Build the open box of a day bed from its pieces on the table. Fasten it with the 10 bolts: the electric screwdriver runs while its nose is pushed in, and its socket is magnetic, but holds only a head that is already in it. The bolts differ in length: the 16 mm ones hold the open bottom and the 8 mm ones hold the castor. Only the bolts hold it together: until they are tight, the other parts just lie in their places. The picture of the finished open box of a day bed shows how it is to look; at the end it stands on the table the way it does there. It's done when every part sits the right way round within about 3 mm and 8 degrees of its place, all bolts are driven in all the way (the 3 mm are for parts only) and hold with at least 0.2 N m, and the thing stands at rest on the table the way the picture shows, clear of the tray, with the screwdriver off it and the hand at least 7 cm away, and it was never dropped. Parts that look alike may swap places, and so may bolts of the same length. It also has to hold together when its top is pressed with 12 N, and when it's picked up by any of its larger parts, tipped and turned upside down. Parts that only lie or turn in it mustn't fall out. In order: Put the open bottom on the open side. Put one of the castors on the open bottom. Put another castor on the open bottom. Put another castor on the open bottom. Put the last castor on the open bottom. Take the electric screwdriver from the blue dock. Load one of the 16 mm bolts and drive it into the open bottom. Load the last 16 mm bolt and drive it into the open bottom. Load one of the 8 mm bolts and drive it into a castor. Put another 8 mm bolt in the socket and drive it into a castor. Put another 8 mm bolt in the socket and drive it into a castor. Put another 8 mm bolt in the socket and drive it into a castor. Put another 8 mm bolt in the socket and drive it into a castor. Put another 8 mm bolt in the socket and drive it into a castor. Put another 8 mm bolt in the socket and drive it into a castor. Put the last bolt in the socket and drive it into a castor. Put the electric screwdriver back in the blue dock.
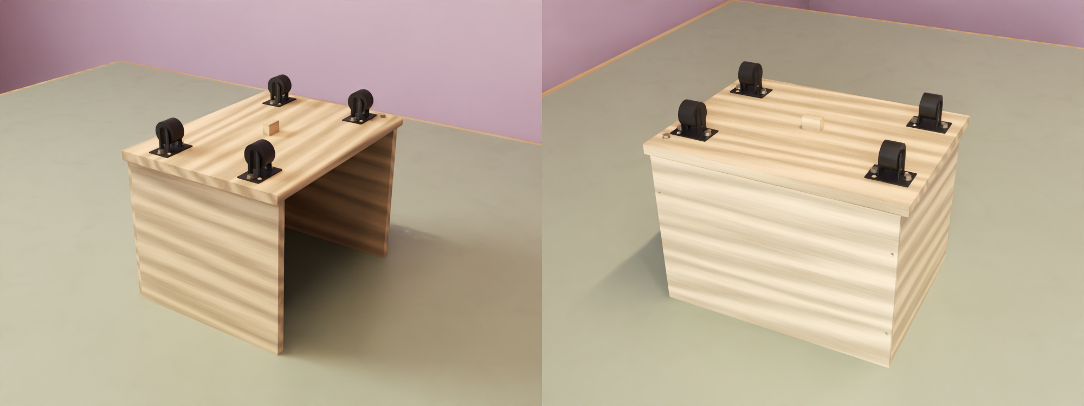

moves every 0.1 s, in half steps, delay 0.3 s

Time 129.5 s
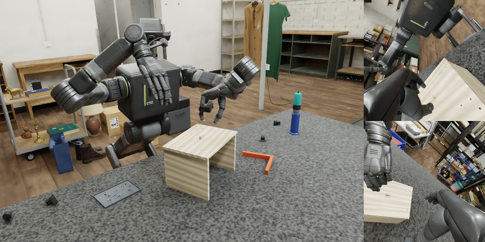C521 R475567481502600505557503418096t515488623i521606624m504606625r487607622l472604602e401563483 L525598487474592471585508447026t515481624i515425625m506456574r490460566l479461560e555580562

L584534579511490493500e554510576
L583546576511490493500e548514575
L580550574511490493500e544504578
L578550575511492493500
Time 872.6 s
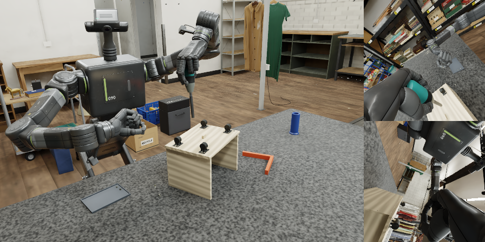C521 R466590472595523519485482597000t517539607i519551608m506545563r490543556l478542551e359593475 L511562494497600493560507580028t515479624i524438626m506434625r490457556l478458551e530539583

L588516564502472502500e522516569
L590516564502474502500
L592516563502474502500i499506498
L591518566502474502500
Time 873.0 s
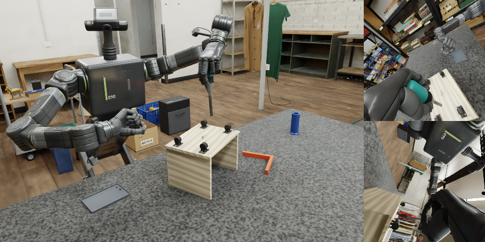C521 R466590472595524519485482597000t517539607i519551608m506545563r490543556l478542551e359593475 L528566507497600494545507589028t515479624i524438626m506434625r490457556l478458551e536542598

L590518564502472502500t500474492e507516558
L592516561502472502500
L593516559502472502500
L589516558502474502500
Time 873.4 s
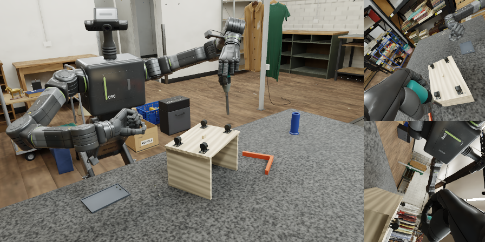C521 R466590472595524519485482597000t517539607i519551608m506545563r490543556l478542551e359593475 L545570520496600495528506596028t514479624i524438625m506434625r490457556l478458551e540546610

L587520560502474502500e502512536
Re502498502 L586516563502472502500
L588514562500472500500t501474492e499508531
L588518562502472502500
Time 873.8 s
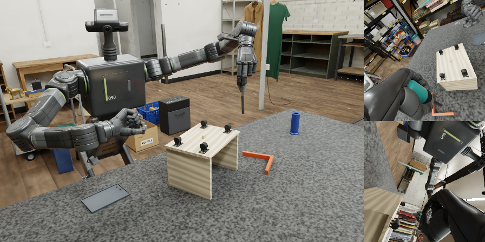C521 R466589472595524519485482597000t517539607i519551608m506545563r490543556l478542551e359593475 L562575532495600496510505599028t514479624i524438625m506434625r490457556l478458551e540549619

L591510559500472502500
Rt502515490 L587510560502472502500
L586514563500472502500
L586514565500472502500e500500502
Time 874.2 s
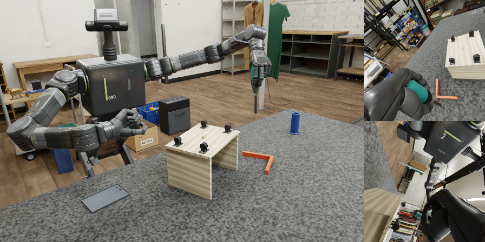C521 R467590472595524519485482597000t517539607i519551608m506545563r490543556l478542551e359593475 L578579545495600496492504600028t515479624i524438625m506434625r490457556l478458551e540552626

L588514564500474502500
L585512557502476500500
L570512546502478500500
L548508532500484500500
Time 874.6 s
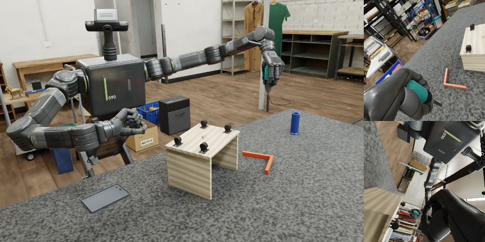C521 R467590472595524519485482597000t517539607i519551608m506545563r490543556l478542551e359593475 L594582557493600495473503596028t515479624i524438625m506434625r490457556l478458551e541553627

L525502519500490500500
L509498510
hold
hold
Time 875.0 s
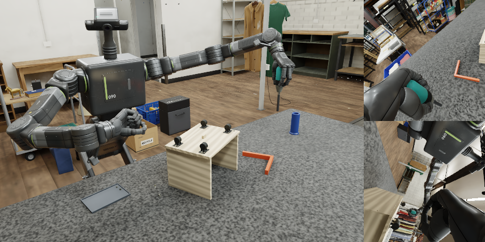C521 R467590472595524519485482597000t517539607i519551608m506545563r490543556l478542551e359593475 L608586566493600494460502591028t515479624i524438625m506434625r490457556l478458551e541553624

hold
hold
hold
hold
hold
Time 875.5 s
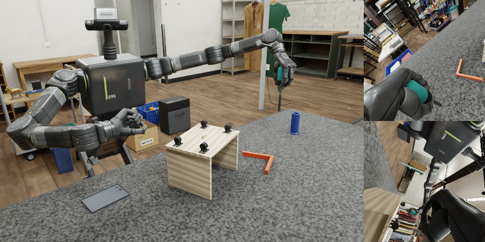C521 R467590472595524519485482597000t517539607i519551608m506545563r490543556l478542551e359593475 L609586567493600494458502591028t515479624i524438625m506434625r490457556l478458551e541553623

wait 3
B500504500
B500515500
B501529500
B501542500
B501551500
B501554500
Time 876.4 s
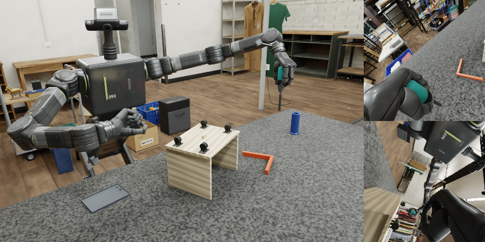C521 R467590473595523519485482597000t517539607i519551608m506545563r490543556l478542551e361593476 L610585568493600495458502591028t515479624i524438625m506434625r490457556l478458551e543553625

B501552500
B501546500
B501535499
Ri503486489 B500520499
